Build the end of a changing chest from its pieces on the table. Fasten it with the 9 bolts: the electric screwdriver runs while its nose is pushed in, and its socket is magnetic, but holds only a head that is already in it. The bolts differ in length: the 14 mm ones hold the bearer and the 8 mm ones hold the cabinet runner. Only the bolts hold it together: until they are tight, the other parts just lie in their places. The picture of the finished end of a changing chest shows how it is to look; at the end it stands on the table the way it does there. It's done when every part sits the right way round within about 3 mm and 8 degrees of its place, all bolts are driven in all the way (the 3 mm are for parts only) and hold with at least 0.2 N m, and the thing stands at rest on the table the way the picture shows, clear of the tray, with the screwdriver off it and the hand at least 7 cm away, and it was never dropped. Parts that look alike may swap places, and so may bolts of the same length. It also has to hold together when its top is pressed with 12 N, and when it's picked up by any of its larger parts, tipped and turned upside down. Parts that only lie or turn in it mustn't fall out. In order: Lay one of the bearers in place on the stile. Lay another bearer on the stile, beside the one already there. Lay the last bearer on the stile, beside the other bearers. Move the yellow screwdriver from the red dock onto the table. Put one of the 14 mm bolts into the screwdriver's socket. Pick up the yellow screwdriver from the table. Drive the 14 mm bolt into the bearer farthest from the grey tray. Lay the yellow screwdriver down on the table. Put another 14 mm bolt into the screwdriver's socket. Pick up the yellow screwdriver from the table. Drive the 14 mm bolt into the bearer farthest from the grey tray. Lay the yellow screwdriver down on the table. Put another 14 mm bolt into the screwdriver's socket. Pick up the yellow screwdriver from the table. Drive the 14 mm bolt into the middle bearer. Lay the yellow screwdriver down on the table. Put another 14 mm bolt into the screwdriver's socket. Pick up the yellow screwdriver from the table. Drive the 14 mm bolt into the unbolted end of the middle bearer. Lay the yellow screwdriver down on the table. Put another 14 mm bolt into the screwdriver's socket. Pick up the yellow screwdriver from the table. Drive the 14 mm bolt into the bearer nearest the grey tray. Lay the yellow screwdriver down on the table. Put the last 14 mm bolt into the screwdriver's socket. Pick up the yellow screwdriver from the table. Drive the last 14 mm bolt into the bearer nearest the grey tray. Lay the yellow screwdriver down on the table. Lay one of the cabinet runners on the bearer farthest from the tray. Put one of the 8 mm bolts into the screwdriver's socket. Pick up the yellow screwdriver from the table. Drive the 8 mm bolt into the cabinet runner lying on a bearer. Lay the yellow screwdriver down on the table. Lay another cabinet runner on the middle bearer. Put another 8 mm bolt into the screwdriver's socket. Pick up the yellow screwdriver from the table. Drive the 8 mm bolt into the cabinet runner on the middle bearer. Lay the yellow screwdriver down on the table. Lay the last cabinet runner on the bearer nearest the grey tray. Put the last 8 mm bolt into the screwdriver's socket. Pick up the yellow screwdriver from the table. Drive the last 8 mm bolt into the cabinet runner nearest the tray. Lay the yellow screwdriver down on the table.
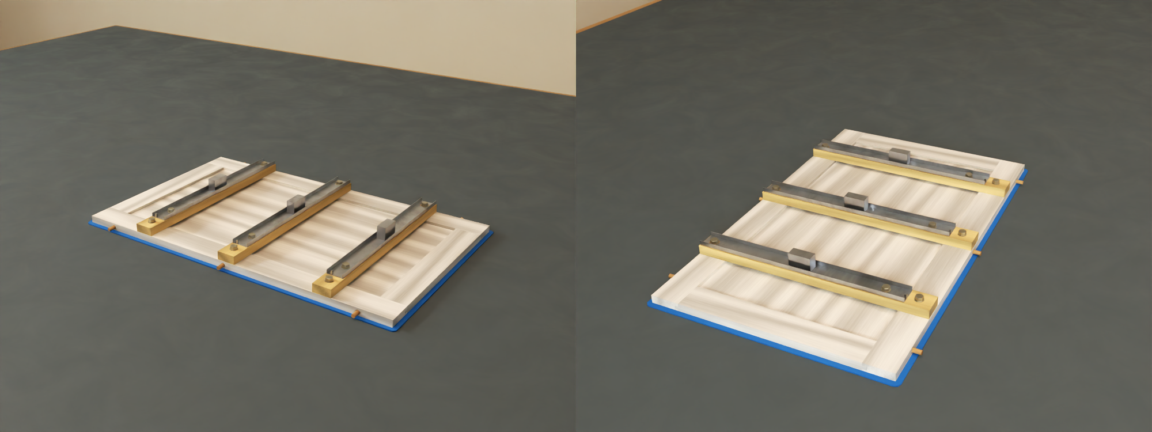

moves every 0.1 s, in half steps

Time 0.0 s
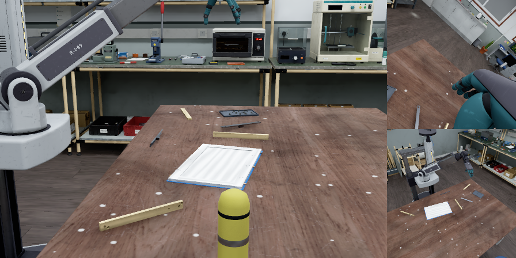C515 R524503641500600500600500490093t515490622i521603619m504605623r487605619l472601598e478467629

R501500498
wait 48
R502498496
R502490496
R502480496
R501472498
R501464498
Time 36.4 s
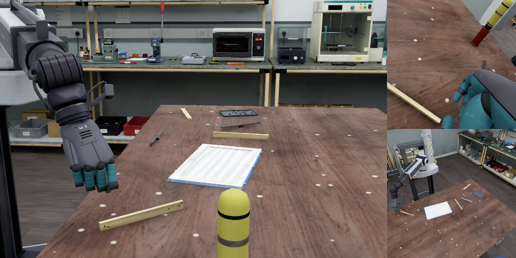C515 R454577434500597525555521419010t518527604i518568605m506536587r491531579l482532571e423520464

hold
hold
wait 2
B499501500
B493507500
B487513500
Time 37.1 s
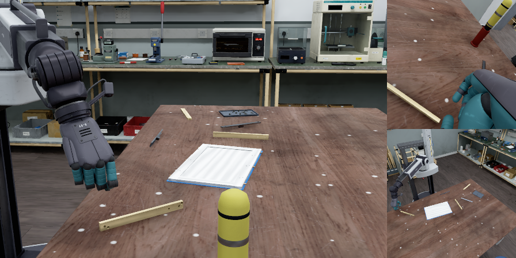C515 R453577435500597525555521419010t518527604i518568605m506536587r491531579l482532571e422519465

B485515500
B489511500
R503502499
hold
hold
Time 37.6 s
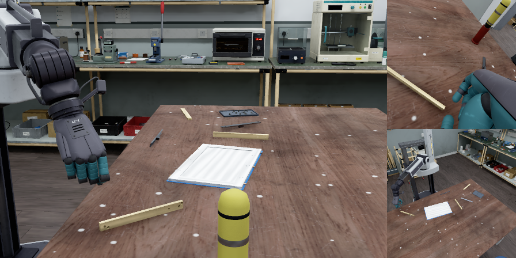C515 R449577440500597525555521419010t518527604i518568605m506536587r491531579l482532571e419519470

hold
hold
hold
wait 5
Rt499498500i499502500
R502504501496500498500
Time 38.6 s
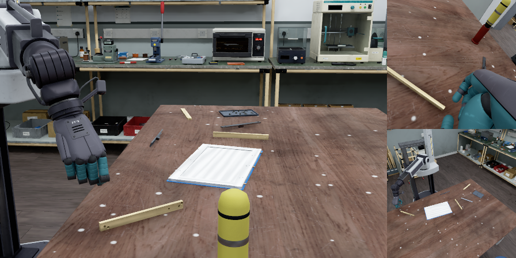C515 R449576440500597525555521419010t518527604i518568605m506536587r491531579l482532571e418519470

R502508501493502496500
R504516502488502492500
R504522500483502489500
R504526502481504488500
R505526503480504487500
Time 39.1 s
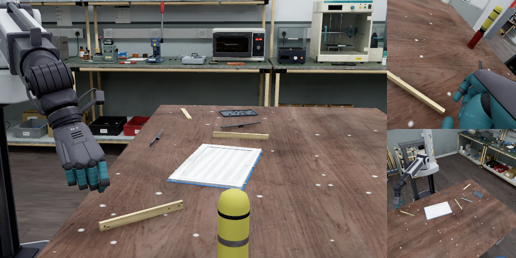C515 R449581440508599514554507416013t517525604i517570605m506536587r491531579l482532571e415525476

R505528503478504486500
R504528500478504486500
R504528502480504487500
R505526503481502488500
R505520503487502491500
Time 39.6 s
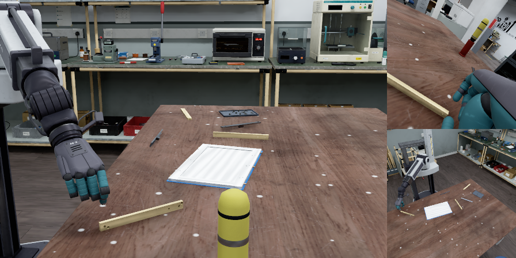C515 R451588439520598494551485415013t517525604i517570605m506536587r491531579l482532571e412536484

R502514501489502495500
R502508501
hold
hold
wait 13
R502498501
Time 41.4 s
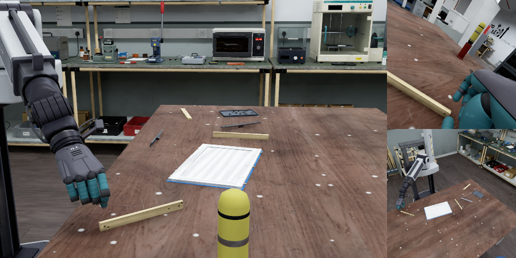C515 R451590439522597490550480416013t517525604i517570605m506536587r491531579l482532571e411539486

R502492501
R508486502502500501500
R519486503504500505500
R532494507505500512500
R550508512507498517500
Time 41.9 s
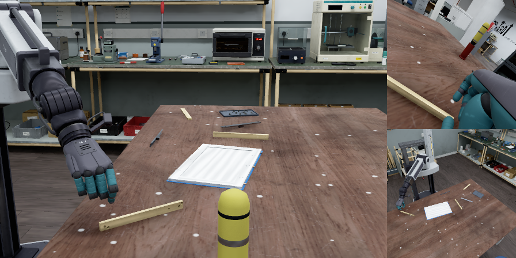C515 R455588441517598493551485415013t517525604i517570605m506536587r491531579l482532571e415536486

R562520514511498519500
R566526516511498522500
R562528516511498522500
R552528513510500516500
R537526507506500510500
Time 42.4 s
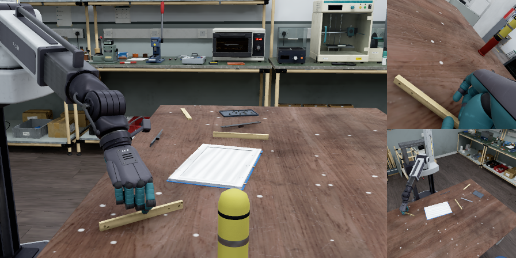C515 R470595445500600502553502415013t517525604i517570605m506536587r491531579l482532571e435537484

R520522501504500506500
R511518497
R509510491
R509502487
R509498487
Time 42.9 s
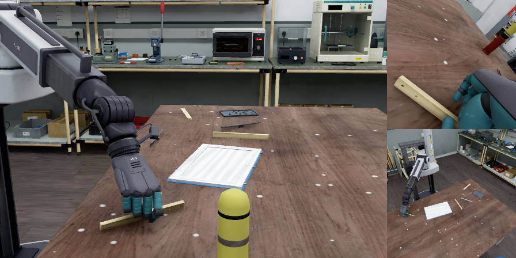C515 R473598443498600504553504415013t517525604i517570605m506536587r491531579l482532571e440540481

R508494488
R506486492
R505482494
R504484497
R503488499
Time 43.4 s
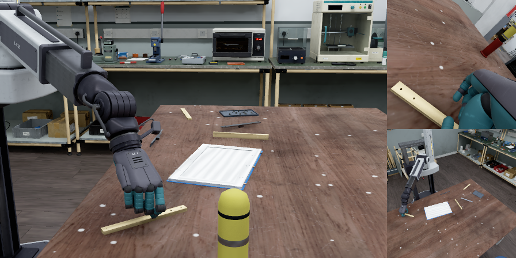C515 R474595441498600503553504415013t517525604i517570605m506536587r491531579l482532571e441537479

hold
hold
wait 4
R503498499
R502492501
R502484501
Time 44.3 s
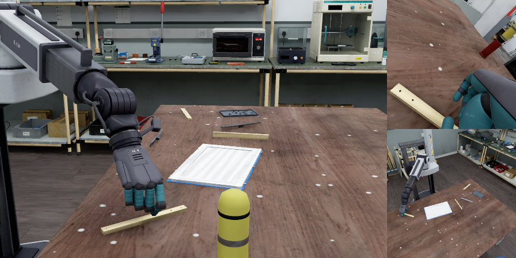C515 R474593441498600503553504415013t517525604i517570605m506536587r491531579l482532571e441536479

R500470500
R498460499t500501500i500499500
R489462495504498500500t500502500m500500499r500500499l501500500
R477470488509498500500t501504499i501496499m500499497r500499497l501500498
R460484477514498498500t501507498i501493498m500498496r500499496l501499496
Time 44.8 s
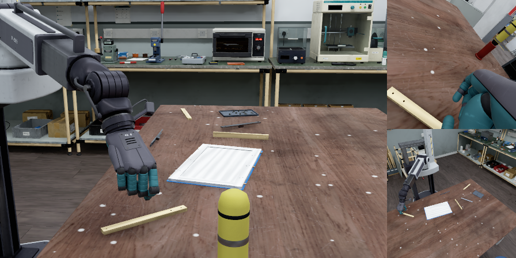C515 R471585440498600507554506416010t517527604i517569605m506536586r491531578l482532570e438528477

R447494473517498497500m500498496r500499496l502499496
R441500470520500497500t500498501i500502501m500501502r500501501l500501502
R443504471521500499500i499504502l500501502
R456514475516498499500m500501503
R472522484511498501500m500501501r500500501l500500502
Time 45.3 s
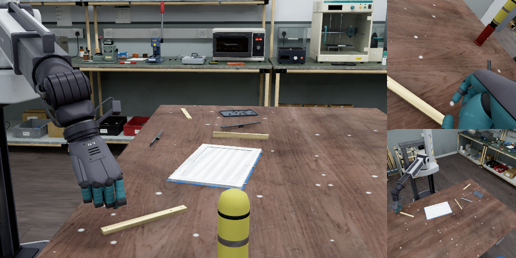C515 R456586433501597524555519419009t518527604i517568605m506536586r491532578l482532569e426527464

R486524493i500501500
R496520498
R502512501500500500500
hold
hold
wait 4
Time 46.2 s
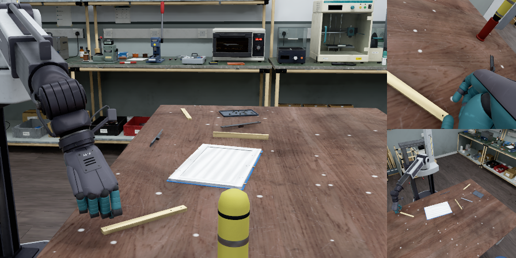C515 R455589432500597525555521419010t518527604i518568605m506537586r491532579l482532570e424530461

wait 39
R502494501
R504488502
R512486508496500500500
R523492516491502500500
R537510528484502501500
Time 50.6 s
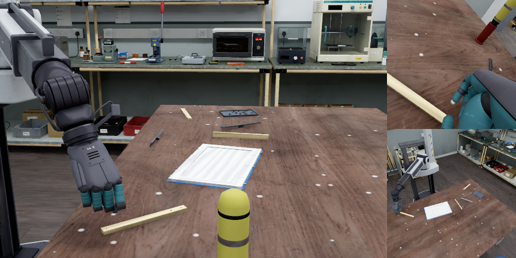C515 R456587433500597523555519419010t518527604i518568605m506537586r491532579l482532570e426529464

R547526535479502501500
R552532540478502500500
R552534540478502500500
R544532532482500500500
R533530524487500500500
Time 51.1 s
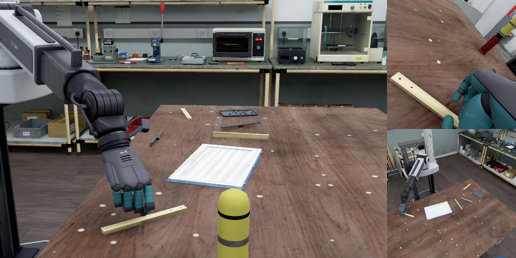C515 R469595442500600504554503416010t518527604i518568605m506537586r491532579l482532570e436537481

R520526514
R508522506496500500500
R503516499
R503510499500500500500
R502506501
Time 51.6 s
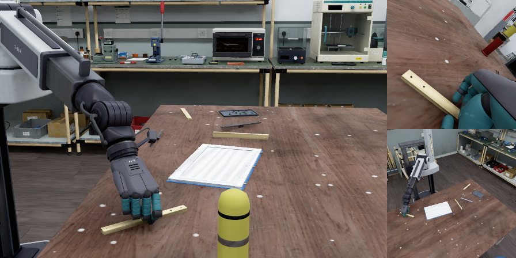C515 R472600444500600500554500416010t518527604i518568605m506537586r491532579l482532570e438542483

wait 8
Ri500499501
hold
hold
hold
hold
hold
hold
Ri499499500
hold
hold
hold
hold
Ri500499499
hold
hold
hold
R500504500i499500500
R500506500
Rt500501500
Rt500504500i500497501
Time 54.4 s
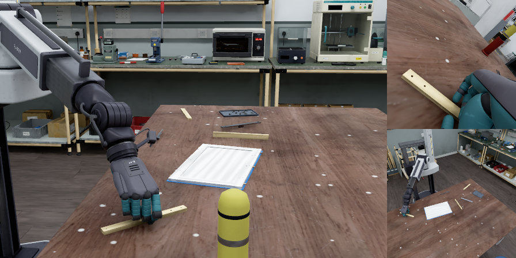C515 R472600444500600500554499416010t518527604i518568604m506537586r491532579l482532570e438543483

R502506501t500505500
Ri500496501
R502508501t500503500i501496500
hold
Rt500502500i501496500
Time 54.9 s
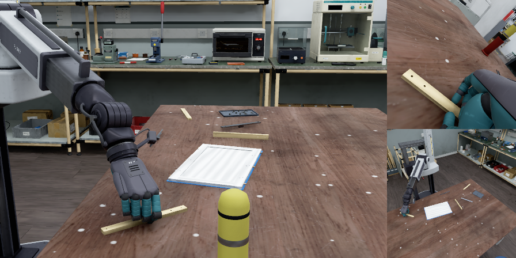C515 R472601444501600500553499415003t518532604i518564604m506537586r491532579l482532570e438543483

R502506501t500502500i500496500
Rt500502500
Rt500499499i499500500r500500499
Rt500502498i500498499m500499498r500499497l501500498
Rt501504497i501496498m500498496r500499496l501499496
Rt501505498m500498496r500499496l502499496
Rt501505499i501494499m500498496r500499496l502499496
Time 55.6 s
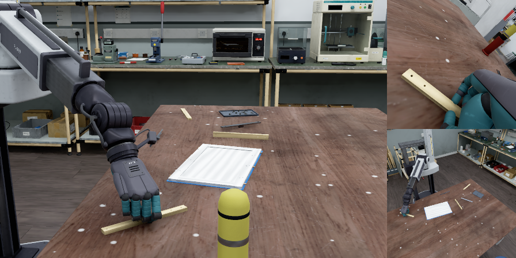C515 R472601444500600500553500415000t518534603i519562603m507535583r492531575l483531566e438543483

Rm500498496r500499496l501500496
R502498501t500505498m500499496r500499496l501499496
R502492501i501494498m500499496r500499496l501499496
R500486500m500499496r500499496l501500496
R500484500m500499496r500499496
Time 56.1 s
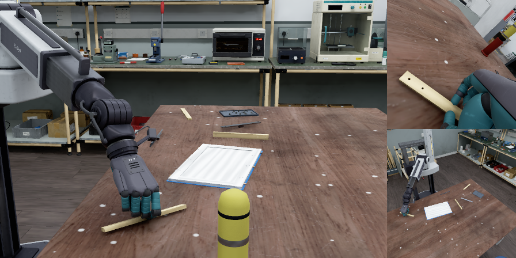C515 R472599444500600500554500416000t518534604i519560604m507533577r492529570l484530560e438541483

R500484500t500507496i501494497m500499496r500499496
R503482499m500499496r500499496l500500498
R503486499m500499496r500500496
Rm500500497r500500496
Rm500500497l500501500
Rm500501498r500500497
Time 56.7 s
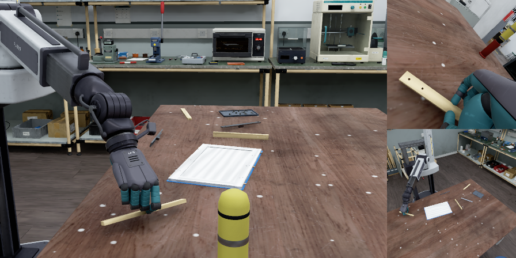C515 R472596444500600500554500416000t518534605i519560604m507532570r492528565l483531557e438538483

hold
hold
hold
hold
hold
hold
hold
hold
hold
Ri500495498
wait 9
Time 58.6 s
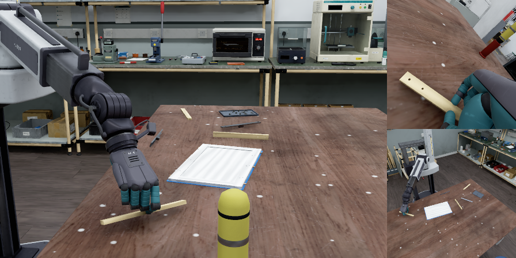C515 R472596444500600500554500416000t518535605i519560604m507533570r492528565l483531557e438538483

R502494501
R502488501t501507495
R502476501
R503464499
R503454499
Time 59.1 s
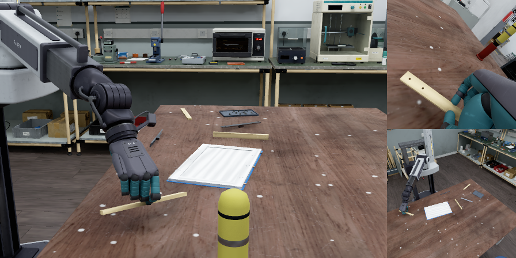C515 R472589444500600500553500416000t518535604i519560604m507533570r492528565l483531557e438534484

R502448501t500507495
R502448501
R502450501
R503462499
R500476500
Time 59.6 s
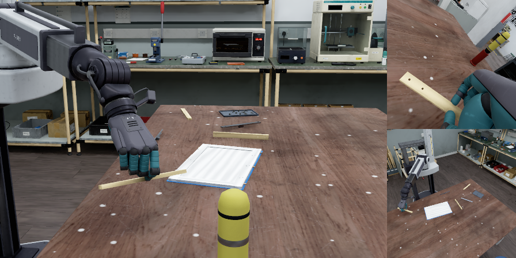C515 R472577444500600500554500416000t518535604i519560604m507533570r492528565l483531557e438524484

R500488500
R502496501
hold
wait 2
B500499500
B503491500
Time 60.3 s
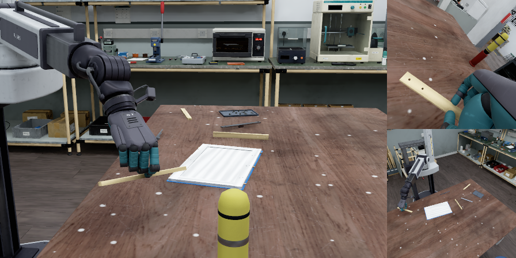C515 R472576444500600500554500416000t518535604i519560604m507533570r492528565l483531557e438522484

B507476500
B512462500
B515452500
B516448501
B516449501
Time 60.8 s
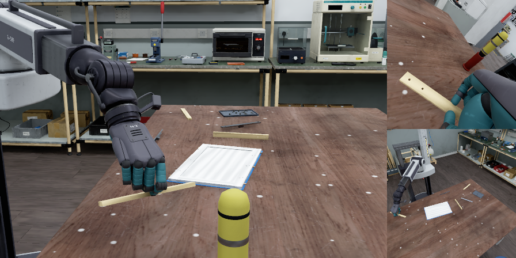C515 R477576420500600500554500416000t518535604i519560604m507533570r492528564l483531557e442522463

B514455500
R502500501 B510467500
B506481500
B504489500
B505483500
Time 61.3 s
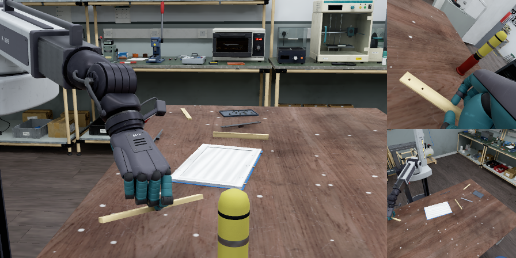C515 R480576408500600500554500416000t518535604i519560604m507533570r492528564l483531557e445522448

B509470500
B513457500
B515450500
B516448500
Ri501495498 B515452499
